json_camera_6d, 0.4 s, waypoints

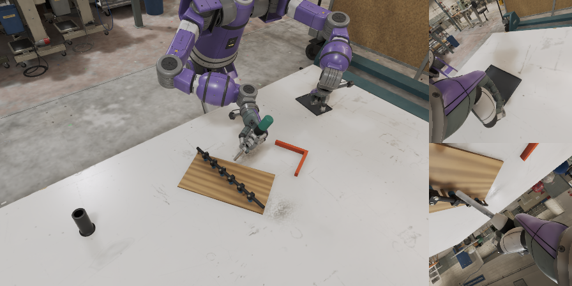R 91 11 922, -49 52 -70, 76 64 -6, 0, tips 35 64 103, 20 38 68, 5 37 67, -9 35 61. L 468 -144 1317, 11 83 55, 5 55 -84, 0, tips 18 -41 106, 19 -53 108, 7 -45 63, -10 -43 56. Base. Camera 1596, 1 -72 -69
{"right": {"position": [0.091, 0.011, 0.922], "rotation": [-0.419, 0.565, 0.711, 0.762, 0.644, -0.063], "gripper": 0.000, "thumb": [0.035, 0.064, 0.103], "index": [0.020, 0.038, 0.068], "middle": [0.005, 0.037, 0.067], "ring": [-0.009, 0.035, 0.061]}, "left": {"position": [0.468, -0.144, 1.317], "rotation": [0.993, -0.118, -0.012, 0.054, 0.547, -0.836], "gripper": 0.000, "thumb": [0.018, -0.041, 0.106], "index": [0.019, -0.053, 0.108], "middle": [0.007, -0.045, 0.063], "ring": [-0.010, -0.043, 0.056]}, "base": [0.000, 0.000, 0.000]}

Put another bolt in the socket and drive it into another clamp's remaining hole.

{"right": {"position": [0.154, 0.020, 0.951], "rotation": [-0.390, 0.426, 0.816, 0.845, 0.518, 0.133], "gripper": 0.000, "thumb": [0.034, 0.064, 0.102], "index": [0.021, 0.046, 0.057], "middle": [0.006, 0.045, 0.060], "ring": [-0.011, 0.044, 0.053]}, "left": {"position": [0.467, -0.130, 1.302], "rotation": [0.977, -0.073, -0.200, -0.148, 0.439, -0.886], "gripper": 0.000, "thumb": [0.019, -0.046, 0.104], "index": [0.020, -0.048, 0.105], "middle": [0.007, -0.045, 0.062], "ring": [-0.010, -0.042, 0.056]}, "base": [0.000, 0.000, 0.000]}
